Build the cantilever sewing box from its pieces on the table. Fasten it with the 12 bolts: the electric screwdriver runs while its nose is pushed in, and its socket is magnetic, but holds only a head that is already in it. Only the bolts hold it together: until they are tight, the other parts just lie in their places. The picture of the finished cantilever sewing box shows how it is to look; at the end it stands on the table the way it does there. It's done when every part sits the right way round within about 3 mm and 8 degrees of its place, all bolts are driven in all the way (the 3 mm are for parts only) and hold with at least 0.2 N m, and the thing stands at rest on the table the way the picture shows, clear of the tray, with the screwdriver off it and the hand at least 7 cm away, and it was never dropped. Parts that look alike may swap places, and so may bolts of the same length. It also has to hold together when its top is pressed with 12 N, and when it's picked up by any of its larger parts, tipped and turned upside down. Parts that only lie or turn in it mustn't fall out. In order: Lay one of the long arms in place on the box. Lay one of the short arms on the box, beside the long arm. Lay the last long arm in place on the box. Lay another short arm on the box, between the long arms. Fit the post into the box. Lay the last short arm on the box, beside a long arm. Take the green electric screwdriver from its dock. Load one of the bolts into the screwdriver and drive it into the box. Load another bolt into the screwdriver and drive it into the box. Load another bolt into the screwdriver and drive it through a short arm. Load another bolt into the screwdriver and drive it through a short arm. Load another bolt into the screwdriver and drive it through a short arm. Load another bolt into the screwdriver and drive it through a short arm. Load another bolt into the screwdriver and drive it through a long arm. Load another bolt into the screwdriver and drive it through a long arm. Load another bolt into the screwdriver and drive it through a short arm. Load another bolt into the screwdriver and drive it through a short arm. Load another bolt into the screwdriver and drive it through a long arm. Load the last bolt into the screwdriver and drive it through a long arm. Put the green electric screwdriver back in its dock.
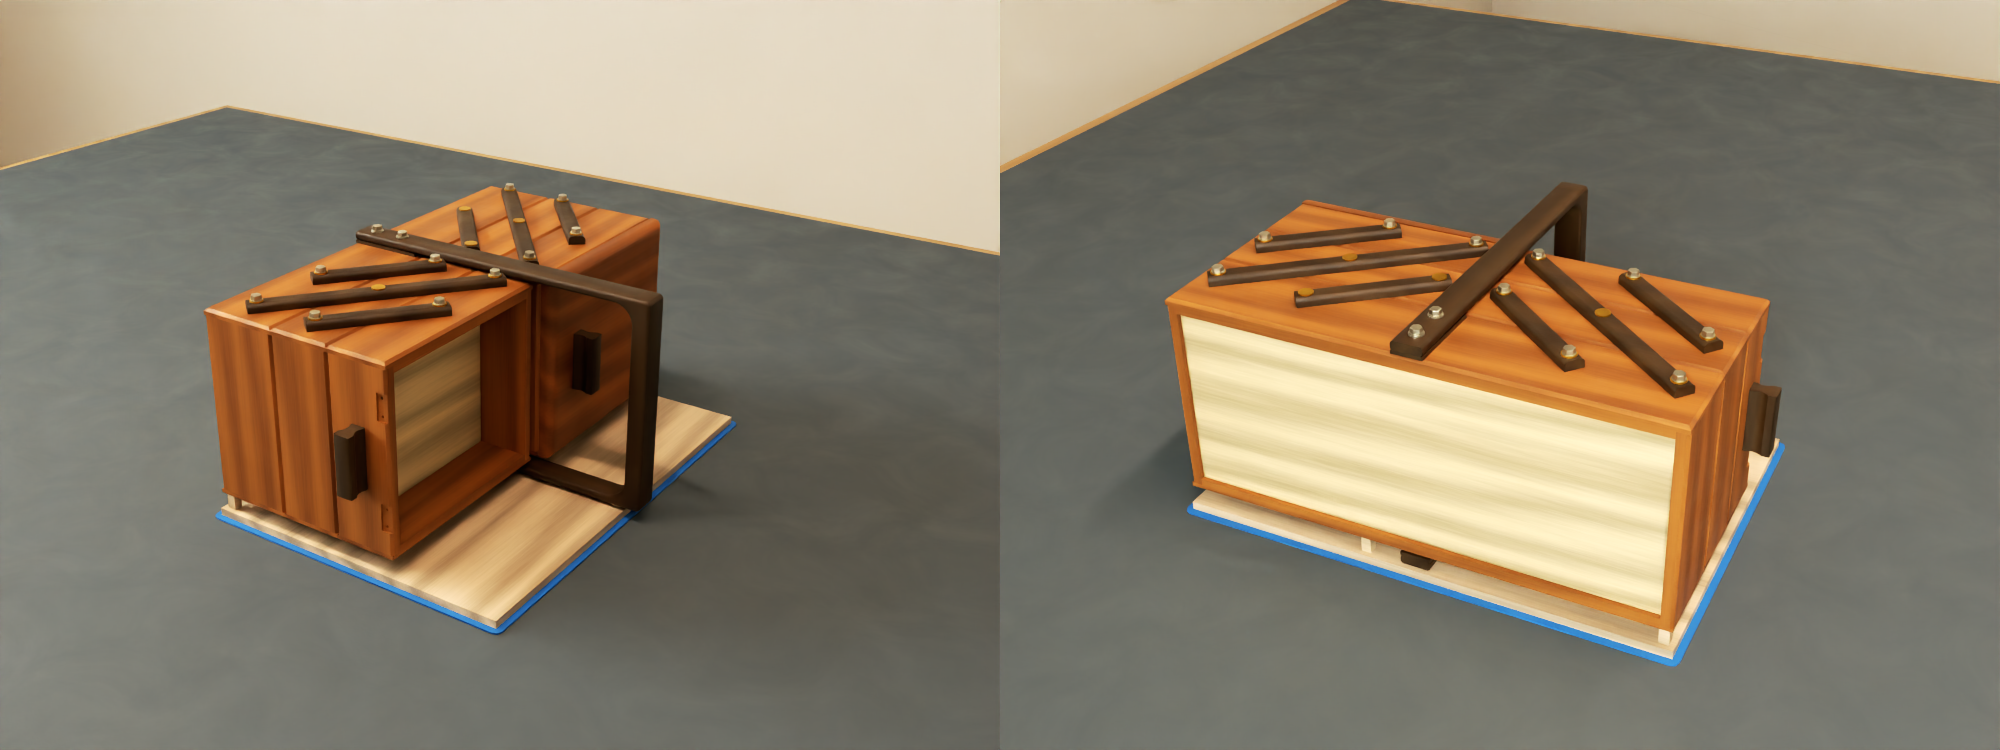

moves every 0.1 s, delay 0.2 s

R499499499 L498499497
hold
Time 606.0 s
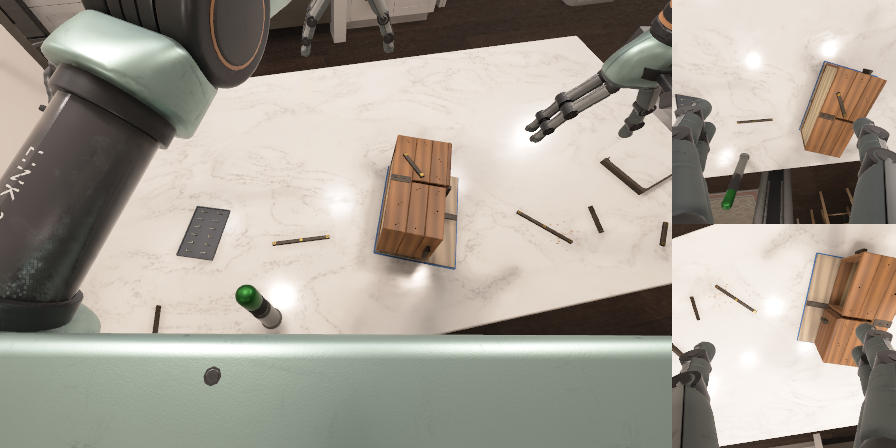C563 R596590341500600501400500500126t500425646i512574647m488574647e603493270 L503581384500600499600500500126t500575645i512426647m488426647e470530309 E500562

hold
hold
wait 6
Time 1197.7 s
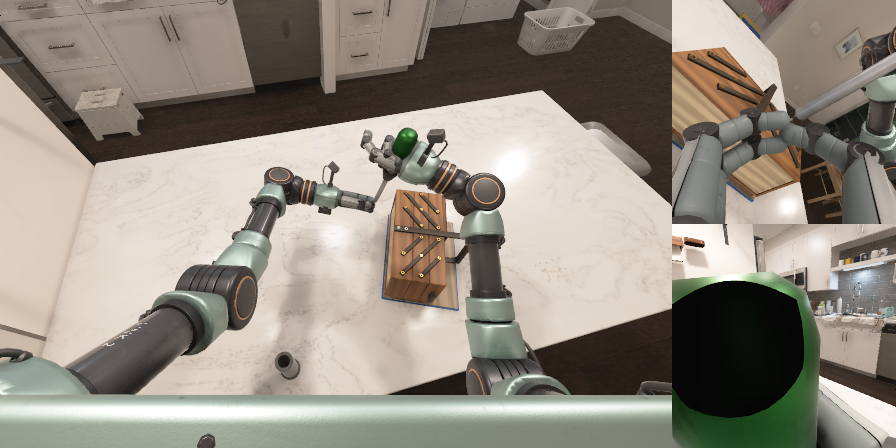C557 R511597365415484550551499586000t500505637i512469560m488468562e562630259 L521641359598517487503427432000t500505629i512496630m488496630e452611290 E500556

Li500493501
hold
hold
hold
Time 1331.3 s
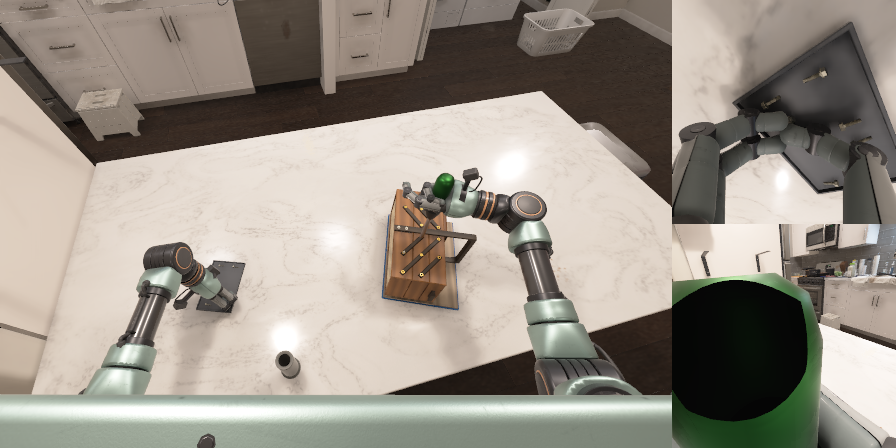C556 R535625358406505533533502594000t500506636i512469560m488469561e586625259 L421699321524597502428516568000t500506628i512495629m488495630e413629243 E500556

Ri499542461m501542459
Ri499542461m501542459
Ri499542461m501542459
Ri499542461m501542459
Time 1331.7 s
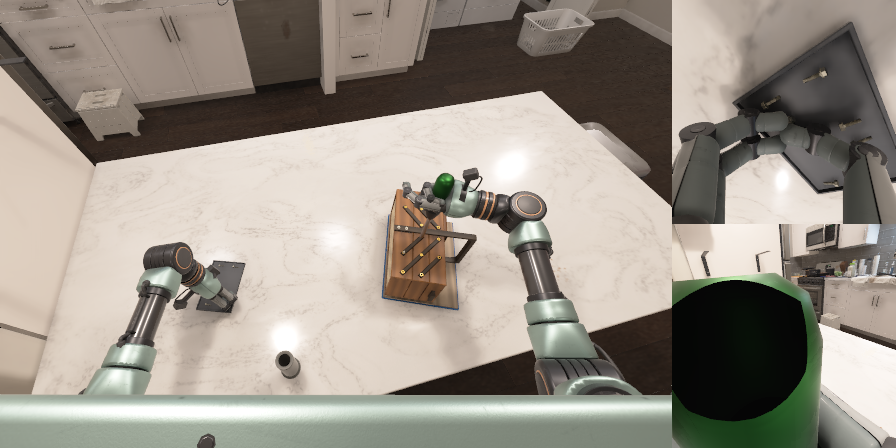C556 R535625358406505533533502594000t500506636i512469560m488469561e586625259 L421699321524597502428516568000t500506628i512495629m488495630e413629243 E500556

Ri499542461m501542459
Ri499542461m501542459
Ri499542461m501542459
Ri499542461m501542459
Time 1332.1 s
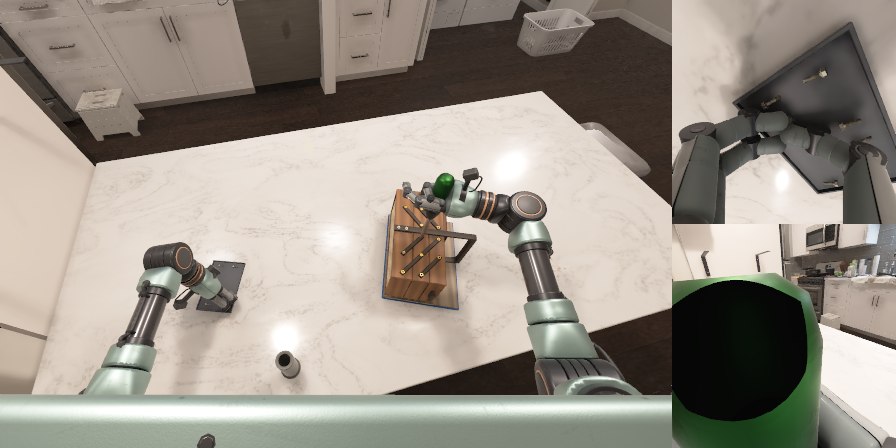C556 R535625358406505533533502594000t500506636i512469560m488469561e586625259 L421699321524597502428516568000t500506628i512495629m488495630e413629243 E500556

Ri499542461m501542459
Ri499542461m501542459
Ri499542461m501542459
R501502499i499542461m501542459 L501499499
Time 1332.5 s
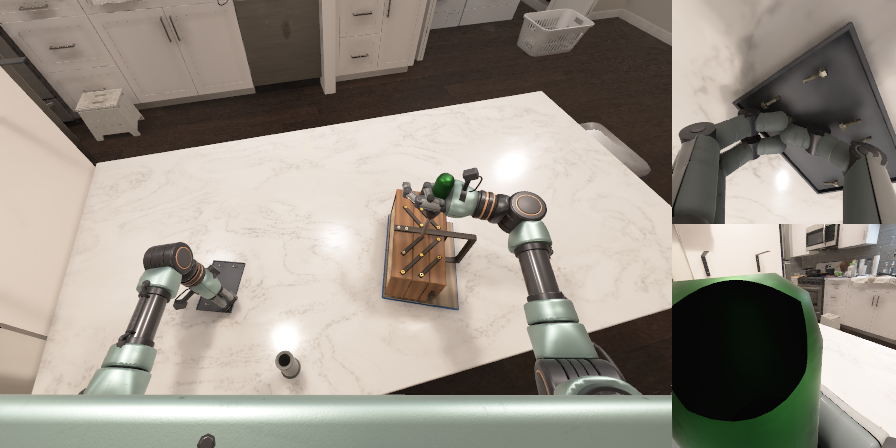C556 R535625358406505533533502594000t500506636i512469560m488469561e586625259 L421699321524597502428516568000t500506628i512495629m488495630e413629243 E500556

R501498499i499542461m501542459 L501498499
R502495499i499542461m501542459 L500497499
R502493499i499542461m501542459 L500494499
R501491499i499542461m501542459 L501492499
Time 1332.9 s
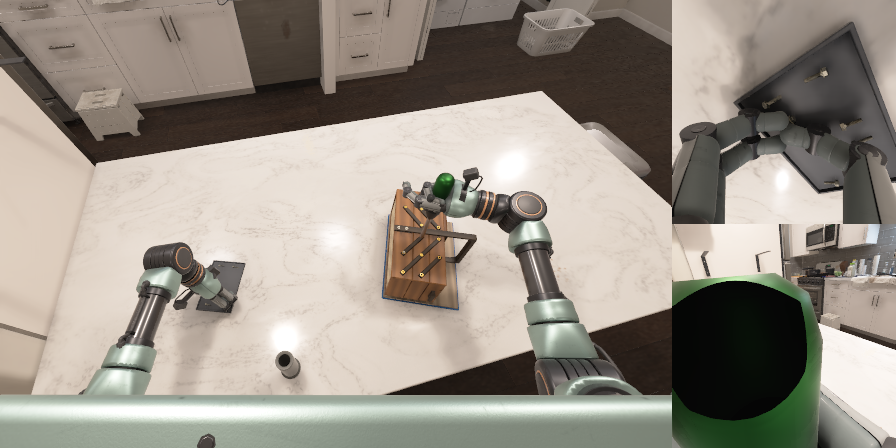C556 R535625358406505533533502594000t500506636i512469560m488469561e586625258 L421698321524597502428516568000t500506628i512495629m488495630e413629242 E500556

R501487499i499542461m501542459 L501490499i500501500
R500485498i499542461m501542459 L500488499
R499484498i499542461m501542459 L500486499
R494481500501499500500i499542461m501542459 L505489502497496498500
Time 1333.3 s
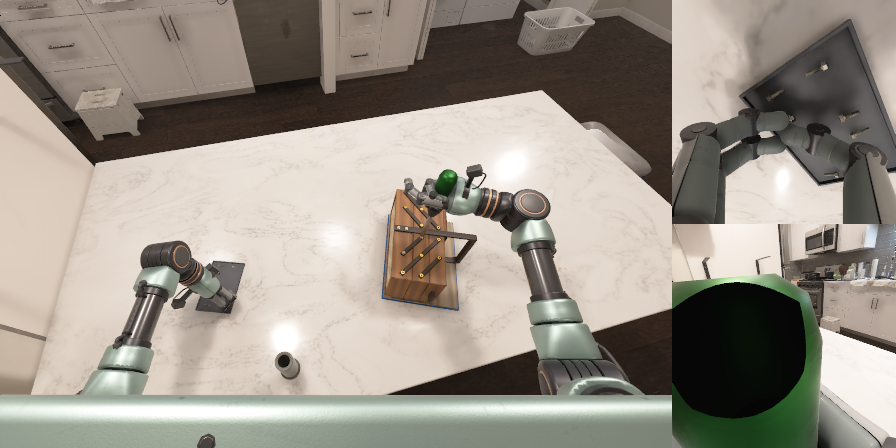C557 R535622357406503533533502594000t500506636i512469560m488469561e587624258 L421696320524597502428516568000t500506628i512495629m488495630e412628241 E500556

R487476502502499502500i499542461m501542459 L512492505492490496500
R479470504502499503500i499542461m501542459 L518493508489485495500m500501500
R473465505502498504500t500511495i499542461m501542459 L522493508486482495500
R471463505503498504500i499542461m501542459 L525491508484481494500
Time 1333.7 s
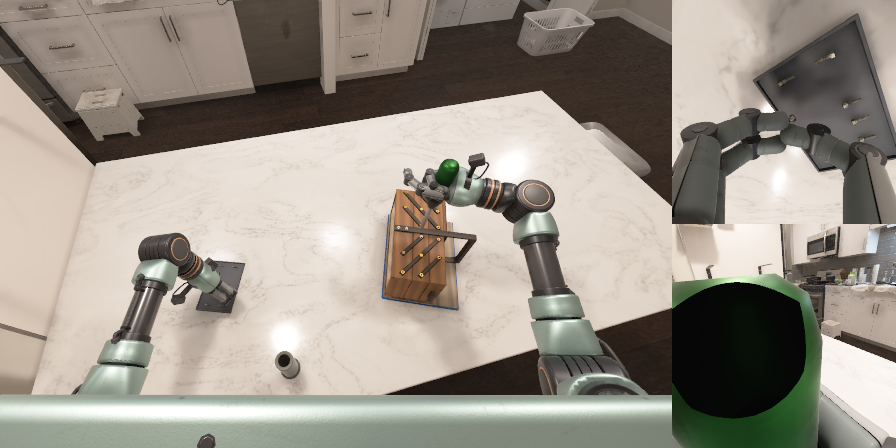C556 R532614358405501532532501595000t500506636i512469560m488469561e586624260 L424691321526596498424522562000t500506628i512496630m488495630e412628244 E500556

R471463505503498504500i499542461m501542459 L527488510483480494500
R474466503503499504500i499542461m501542459 L527486512482479495500t500498499
R477470501502499503500i499542461m501542459 L527487512481480495500
R482474500502499503500i499542461m501542459 L528487512481480496500
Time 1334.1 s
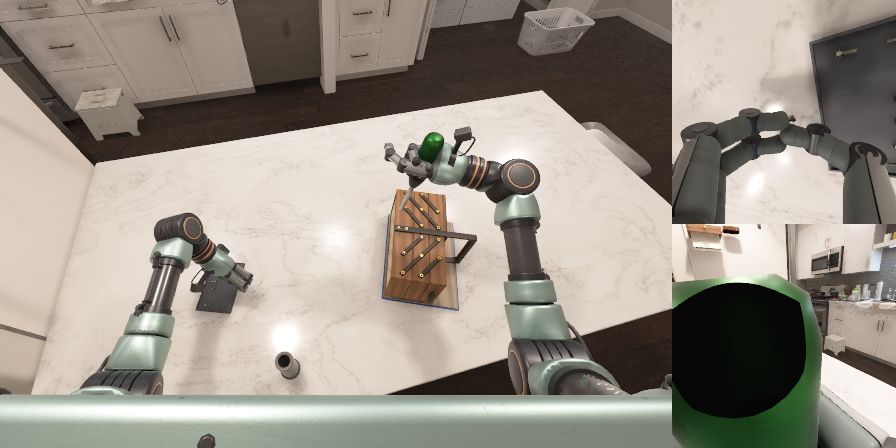C557 R520598361405492529529500596000t500506637i512469560m488469561e576625266 L435687325537592485413540531000t500506628i512496630m488495630e419628256 E500556

R486477501i499542461m501542459 L529486511481480497500m500502499
R492486501i499542461m501542459 L530486510480480497500t500498499i500502499
R498494499500500500500i499542461m501542459 L532486509480481497500t500497499
Ri499542461m501542459 L532486510480481498500i500503499m500503499
